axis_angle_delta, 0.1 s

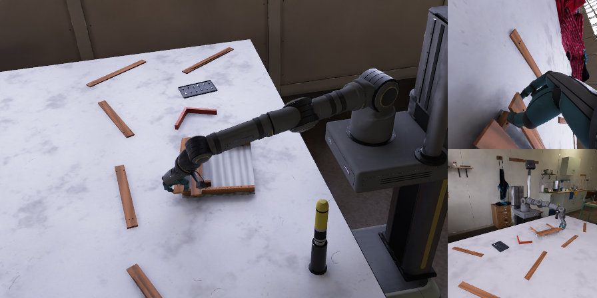R 691 58 809, -18 -34 -92, 98 -18 -12, 17, tips 12 19 104, 13 59 105, 5 38 53. Base. Camera 674 1225 1802, -9 -80 -59, -99 16 -6

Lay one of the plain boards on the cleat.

position: -0.1 -0.2 0.0; gripper: 0.2; thumb: 0.2 0.9 -0.1; index: 0.0 -0.9 -0.2; middle: 0.0 -0.1 0.0
base: 0.0 0.0 0.0
